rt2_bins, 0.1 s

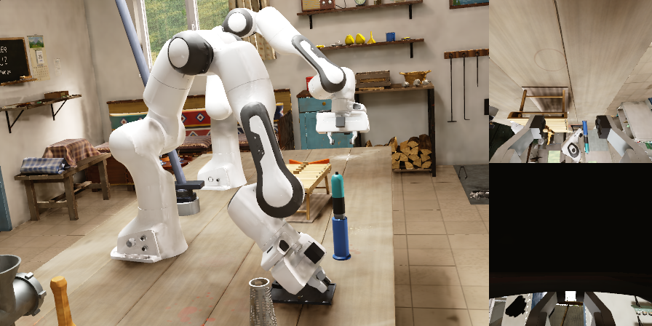R 554 -605 21, 70 -11 -70, 16 99 0, 11. L 531 337 164, -5 -42 -91, 99 -11 0, 60. Camera 720 -1784 579, -26 94 -22, 97 24 -9

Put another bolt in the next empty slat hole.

0 128 128 127 128 128 128 219 128 128 128 128 128 128 63
